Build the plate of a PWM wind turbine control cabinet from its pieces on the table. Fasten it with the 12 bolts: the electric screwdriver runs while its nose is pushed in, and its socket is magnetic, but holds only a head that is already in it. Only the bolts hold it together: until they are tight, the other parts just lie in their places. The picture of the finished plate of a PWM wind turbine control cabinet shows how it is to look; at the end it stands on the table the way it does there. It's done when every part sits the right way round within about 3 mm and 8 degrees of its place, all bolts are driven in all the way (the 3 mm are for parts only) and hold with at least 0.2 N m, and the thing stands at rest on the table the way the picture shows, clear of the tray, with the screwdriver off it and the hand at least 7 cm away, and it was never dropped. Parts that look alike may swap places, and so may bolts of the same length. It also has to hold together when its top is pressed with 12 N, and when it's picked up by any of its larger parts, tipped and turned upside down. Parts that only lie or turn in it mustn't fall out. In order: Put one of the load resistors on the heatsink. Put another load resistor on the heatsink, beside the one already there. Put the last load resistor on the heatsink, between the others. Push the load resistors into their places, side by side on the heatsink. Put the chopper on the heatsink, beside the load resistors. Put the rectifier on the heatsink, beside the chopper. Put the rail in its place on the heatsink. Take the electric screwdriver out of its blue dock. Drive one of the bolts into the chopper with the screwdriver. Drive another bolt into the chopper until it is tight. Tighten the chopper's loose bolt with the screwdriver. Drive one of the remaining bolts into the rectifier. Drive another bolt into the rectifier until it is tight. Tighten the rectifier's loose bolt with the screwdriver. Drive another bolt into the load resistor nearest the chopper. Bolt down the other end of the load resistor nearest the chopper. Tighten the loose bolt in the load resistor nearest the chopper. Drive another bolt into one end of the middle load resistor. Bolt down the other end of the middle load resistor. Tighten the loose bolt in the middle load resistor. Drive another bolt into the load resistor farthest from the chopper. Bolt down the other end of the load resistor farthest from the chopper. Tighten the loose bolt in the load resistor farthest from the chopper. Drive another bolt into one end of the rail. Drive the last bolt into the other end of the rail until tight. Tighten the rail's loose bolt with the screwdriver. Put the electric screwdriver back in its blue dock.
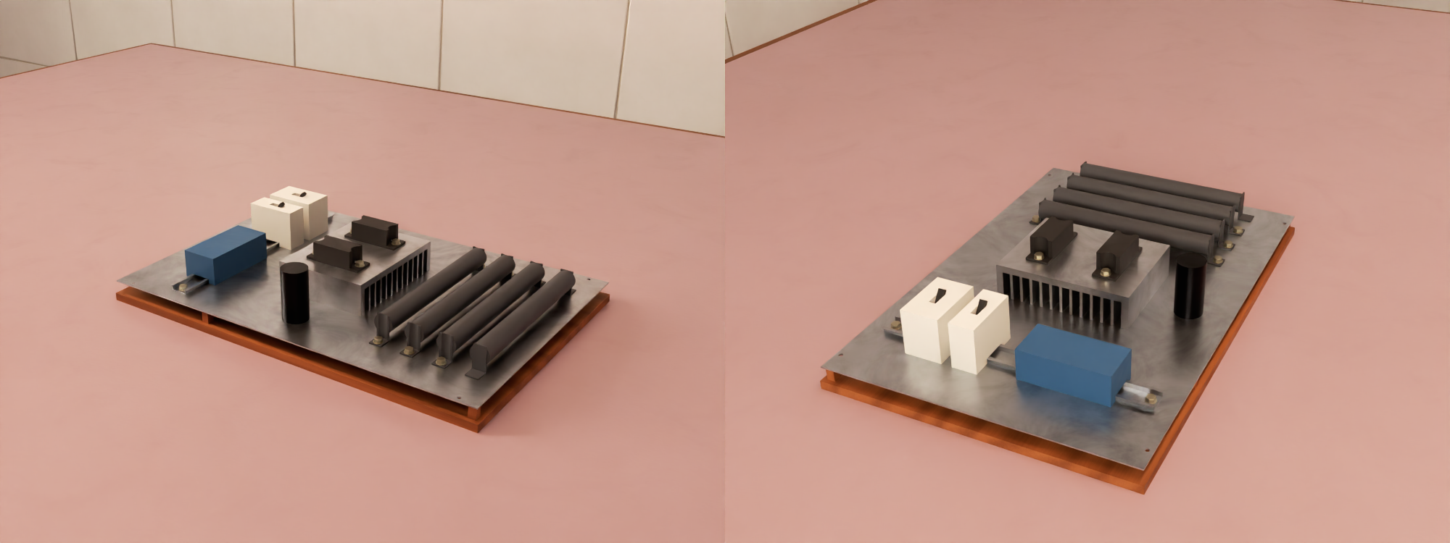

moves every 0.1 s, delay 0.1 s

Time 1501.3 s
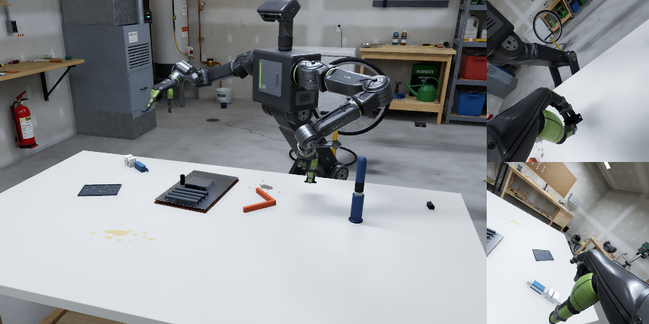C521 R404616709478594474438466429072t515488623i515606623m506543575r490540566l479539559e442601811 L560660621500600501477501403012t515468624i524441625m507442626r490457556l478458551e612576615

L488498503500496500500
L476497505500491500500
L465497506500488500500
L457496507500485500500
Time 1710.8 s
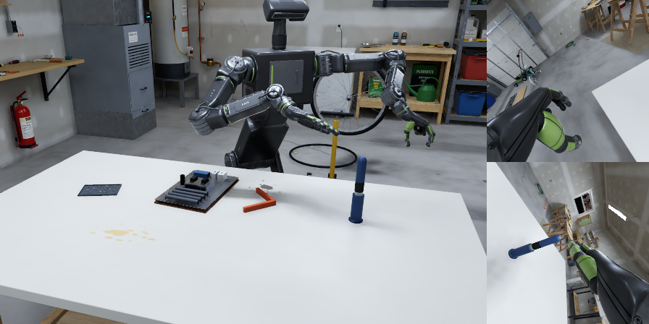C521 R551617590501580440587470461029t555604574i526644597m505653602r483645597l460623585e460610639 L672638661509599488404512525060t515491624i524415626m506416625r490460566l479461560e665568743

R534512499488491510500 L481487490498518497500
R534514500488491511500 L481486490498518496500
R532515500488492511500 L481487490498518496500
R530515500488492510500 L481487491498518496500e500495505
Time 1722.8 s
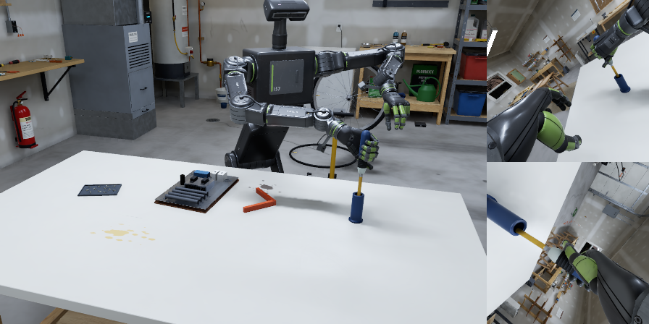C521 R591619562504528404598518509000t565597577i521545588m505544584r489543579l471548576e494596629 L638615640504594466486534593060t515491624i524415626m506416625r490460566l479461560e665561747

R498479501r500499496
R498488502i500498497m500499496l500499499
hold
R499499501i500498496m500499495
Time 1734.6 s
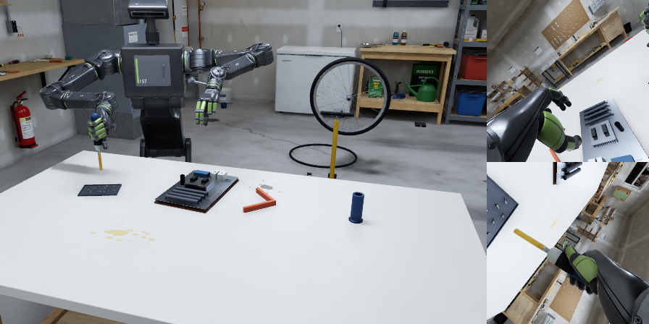C521 R349623625437531428578517439000t564597577i521538582m506536576r489536574l472542573e292601703 L457615653493594467517534593060t515491624i524415626m506416625r490460566l479461560e517562746

Lt500495499i498504501m500503499
Lt502480491i495512502m499519492
Lt504470477i494528500m499535474
Lt505473463i496529499m500534458l499501500
Lt503486468i498520498m502519465
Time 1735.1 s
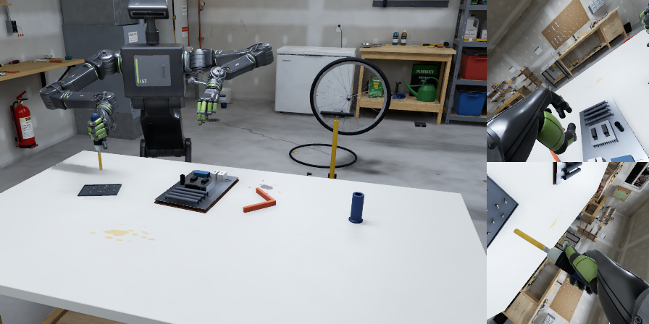C521 R349623625437531428578517439000t564597577i521538582m506536576r489536574l472542573e292601703 L457615653493594467517534593009t518464609i518435627m504446606r490460566l479461560e517562746

Li499509498m501506481
Lt501499493i500506498m500502493
Lt501500496m500500495
Li500503499m500499496
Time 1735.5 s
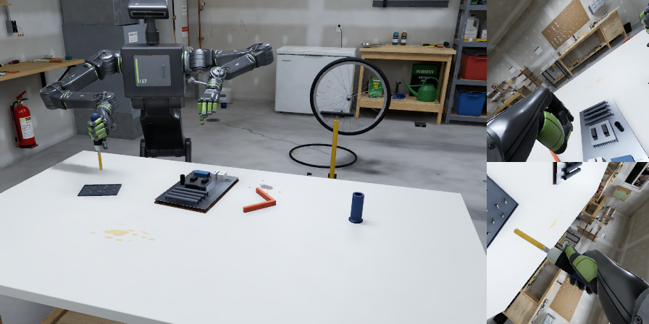C521 R349623625437531428578517439000t564597577i521538582m506536576r489536574l472542573e292601703 L457615653493594467517534593000t521456582i517451625m506457578r490460566l478461560e517562746

hold
Lm500500499
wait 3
L495503497502500502500
L489511491504500505500
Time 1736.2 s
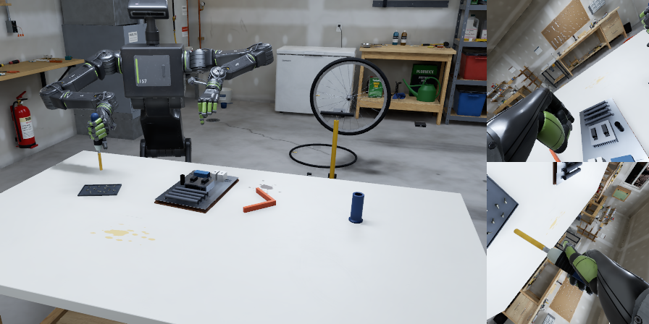C521 R349623625437531428578517439000t564597577i521538582m506536576r489536574l472542573e292601703 L456615653493594467517534593000t521456580i517453624m506456574r490460566l478461560e517562746

L483520485507500508500
L479526480510500511500
L476528477511499513500
L475528477511499514500
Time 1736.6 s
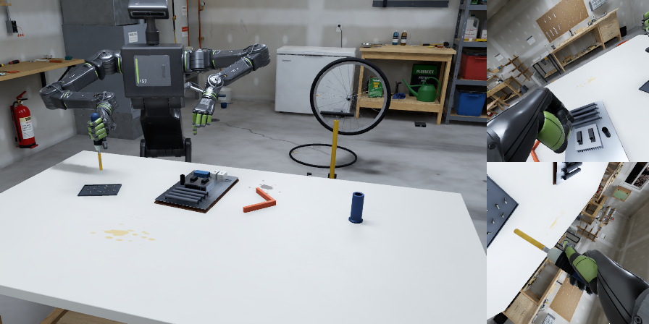C521 R349623625437531428578517439000t564597577i521538582m506536576r489536574l472542573e292601703 L448625645480596479513524596000t521456580i517453624m506456574r490460566l478462560e512562736

Ri500499496 L475529476511500514500
L475530476511500514500e472511464
L475530476511499514500e474526468
L475530476511499514500e476541474
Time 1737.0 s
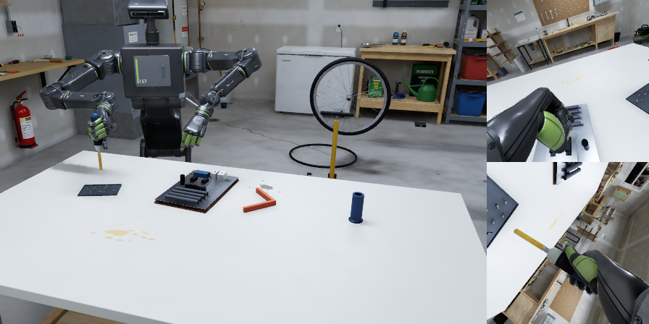C521 R349623625437531428578517439000t564597577i521538582m506536576r489536574l472542573e292601703 L437638635460591495509509599000t521456580i517453624m506456574r490460566l478462560e502565720

L477530476511499513500
L478530477510499512500
L481525481508500510500
L485520486506500509500
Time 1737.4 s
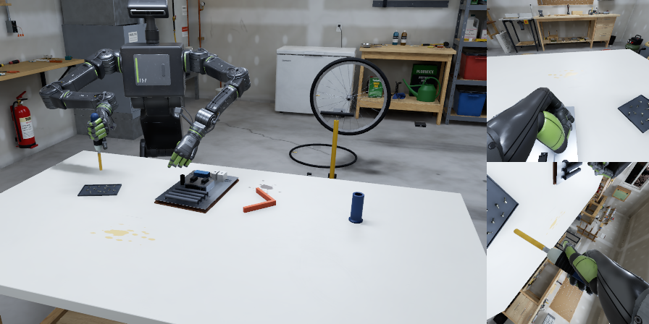C521 R349623624437531428578517439000t564597577i521538582m506536576r489536574l472542573e292601703 L426651624443582509507494600000t521456580i517453624m506456574r490460566l478462560e490583710

L491512492504499506500
hold
hold
L501498501
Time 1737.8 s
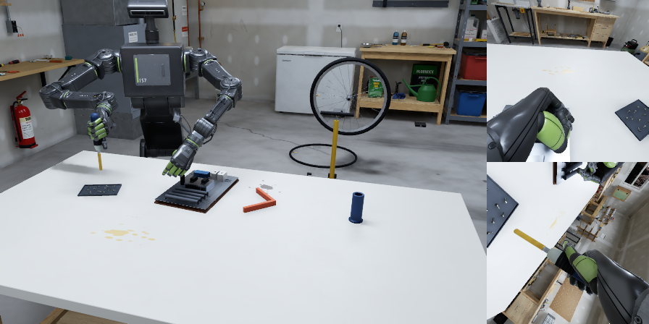C521 R349623625437531428578517439000t564597577i521538582m506536576r489536574l472542573e292601703 L423656621437577513507489599000t521456580i517453624m506456574r490460566l478462560e482593707

hold
hold
hold
hold
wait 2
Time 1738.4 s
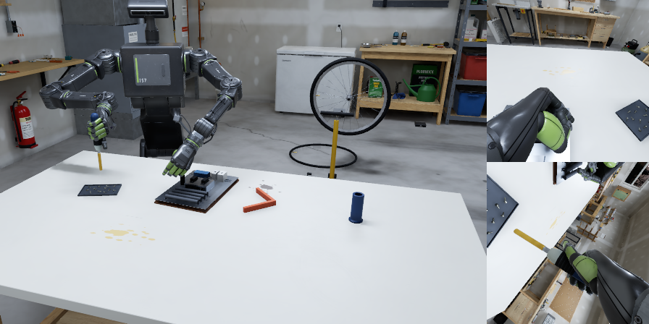C521 R349623625437531428578517439000t564597577i521538582m506536576r489536574l472542573e292601703 L423656621438577513507490599000t521456580i517453624m506456574r490460566l478462560e483593707

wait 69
R501500501500498500500
R504503499500495500500
R507506498500492499500
R509509497500489499500
R511510497500486500500
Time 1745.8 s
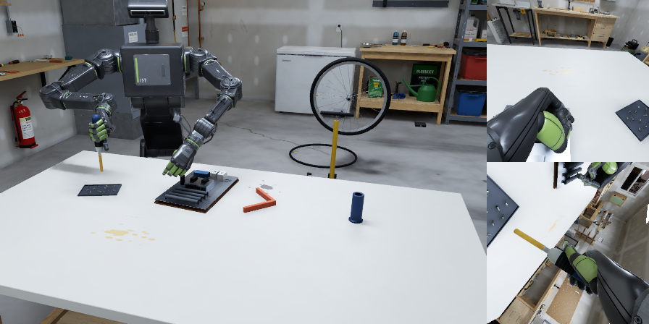C521 R351625624442531424581516444000t564597577i521538582m506536576r489536574l472542573e291601704 L423656621438577513507490599000t521456580i517453624m506456574r490460566l478462560e483593707

R512511497500485500500
R512512497500484499500
R514513497500484499500
R514512497501485500500
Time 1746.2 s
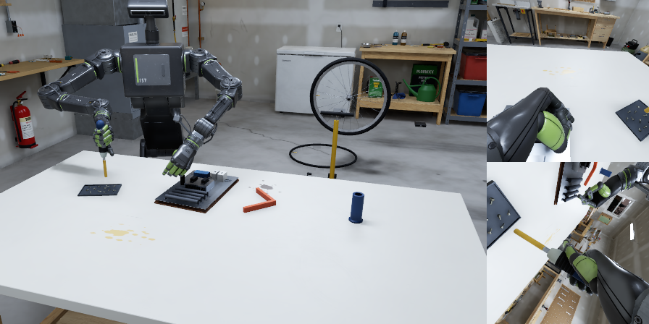C521 R357630621460530414592516463000t564597577i521538582m506536576r489536574l472542573e288602706 L423656621438577513507490599000t521456580i517453624m506456574r490460566l478462560e483593707

R513511498501486500500
R510510498500488499500
R508511499500491499500
R506508500500494500500
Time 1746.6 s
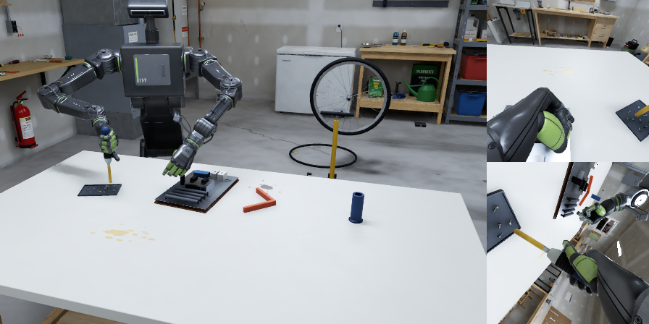C521 R363636619478531407597516483000t564597577i521538582m506536576r489536574l472542573e287602707 L423656621438577513507490599000t521456580i517453624m506456574r490460566l478462560e483593707

hold
R501499501
hold
hold
hold
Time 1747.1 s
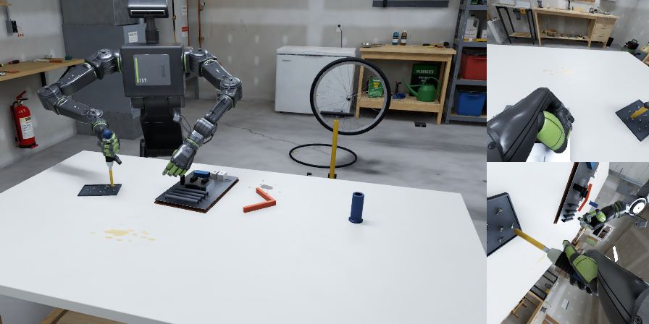C521 R365638619483530406598516488000t564597577i521538582m506536576r489536574l472542573e288603707 L423656621438577513507490599000t521456580i517453624m506456574r490460566l478462560e483593707

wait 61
R500501500
R501504499501500499500
R501506500
R501505501
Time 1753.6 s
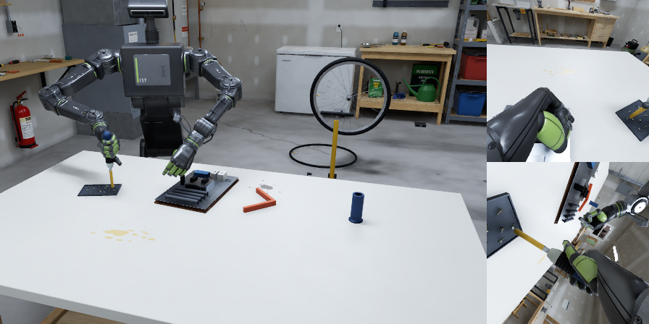C521 R365640618483531406598516488000t564597577i521538582m506536576r489536574l472542573e288604707 L423656621438577513507490599000t521456580i517453624m506456574r490460566l478462560e483593707

R501504501500500499500
R501501500
R501500501
R501500501
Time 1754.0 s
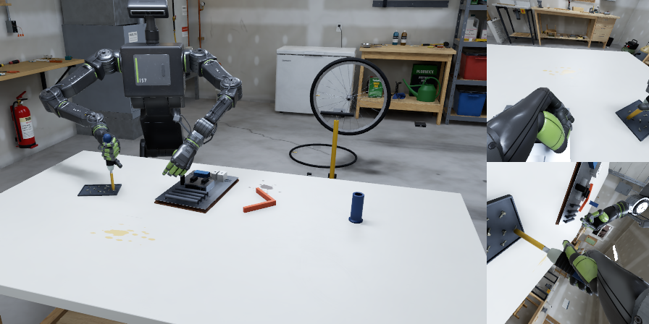C521 R365642618483531406598515488000t564597577i521538582m506536576r489536574l472542573e289606707 L423656621438577513507490599000t521456580i517453624m506456574r490460566l478462560e483593707

hold
R500499502
hold
hold
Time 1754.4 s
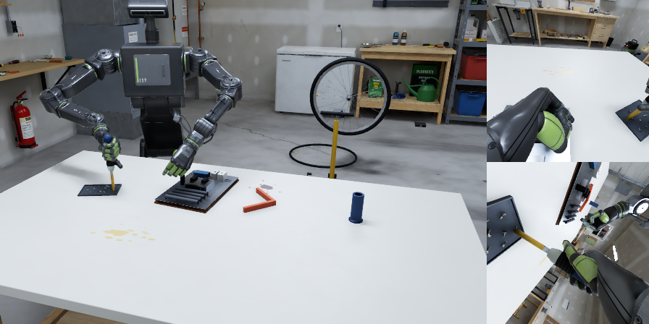C521 R365643618484531406598515488000t564597577i521538582m506536576r489536574l472542573e289606707 L423656621438577513507490599000t521456580i517453624m506456574r490460566l478462560e483593707

hold
hold
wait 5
R500499501
R500500501501501500500
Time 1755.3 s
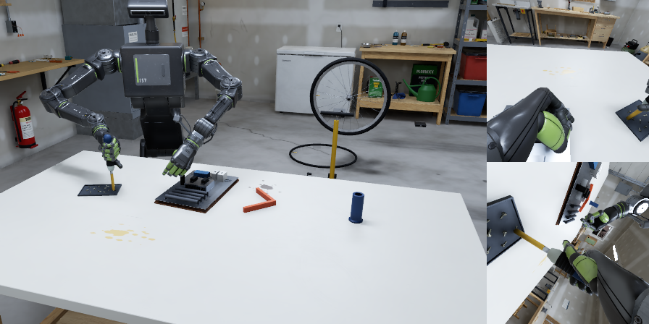C521 R365643618484531406598515488000t564597577i521538582m506536576r489536574l472542573e289606707 L423656621438577513507490599000t521456580i517453624m506456574r490460566l478462560e483593707

R499500500501504500500
R498500500500508500500i500499496
R497499501500512500500
R497499500500514500500m500500495r500501495
